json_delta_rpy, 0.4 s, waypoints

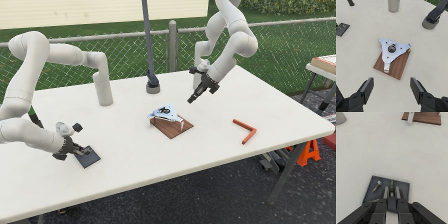R 527 -439 56, -38 46 -80, 78 62 -1, 13. L 488 85 214, -38 -39 -84, -71 70 0, 76. Camera 1204 -267 679, -78 24 -58, 30 95 0

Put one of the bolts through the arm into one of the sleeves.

{"right": {"position": {"x": -19.5, "y": 49.6, "z": 25.8}, "rotation": {"roll": -11.8, "pitch": 7.4, "yaw": -19.6}, "grip": 0.00}}
